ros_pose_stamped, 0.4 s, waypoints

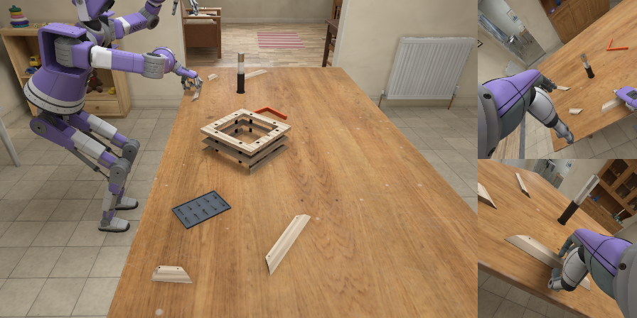R 509 145 20, 14 -1 -99, 99 -2 14, 17, tips 17 25 106, 17 70 107, 6 44 74, -10 40 66. L 468 342 365, 0 0 -100, -100 0 0, 96, tips 15 12 123, 21 -106 124, 4 -106 125, -13 -107 122. Base. Camera 727 -1441 638, 1 83 -56, 100 -1 1
right_pose: {position: {x: 0.5093, y: 0.1447, z: 0.0198}, orientation: {x: 0.712, y: 0.699, z: 0.047, w: 0.050}}
right_gripper: {position: 0.0170}
right_thumb: {thumb_x: 0.0168, thumb_y: 0.0246, thumb_z: 0.1063}
right_index: {index_x: 0.0169, index_y: 0.0697, index_z: 0.1074}
right_middle: {middle_x: 0.0062, middle_y: 0.0436, middle_z: 0.0745}
right_ring: {ring_x: -0.0101, ring_y: 0.0405, ring_z: 0.0663}
left_pose: {position: {x: 0.4683, y: 0.3421, z: 0.3654}, orientation: {x: 0.708, y: -0.706, z: -0.001, w: 0.000}}
left_gripper: {position: 0.0960}
left_thumb: {thumb_x: 0.0150, thumb_y: 0.0120, thumb_z: 0.1231}
left_index: {index_x: 0.0211, index_y: -0.1057, index_z: 0.1242}
left_middle: {middle_x: 0.0040, middle_y: -0.1062, middle_z: 0.1253}
left_ring: {ring_x: -0.0126, ring_y: -0.1069, ring_z: 0.1215}
base: {forward: 0.0000, left: 0.0000, turn_left: 0.000}

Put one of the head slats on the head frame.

right_pose: {position: {x: 0.5227, y: 0.1446, z: 0.0140}, orientation: {x: 0.714, y: 0.700, z: 0.013, w: 0.011}}
right_gripper: {position: 0.0246}
right_thumb: {thumb_x: 0.0169, thumb_y: 0.0196, thumb_z: 0.1063}
right_index: {index_x: 0.0164, index_y: 0.0747, index_z: 0.1074}
right_middle: {middle_x: 0.0062, middle_y: 0.0436, middle_z: 0.0748}
right_ring: {ring_x: -0.0101, ring_y: 0.0404, ring_z: 0.0666}
base: {forward: 0.0000, left: 0.0001, turn_left: 0.000}
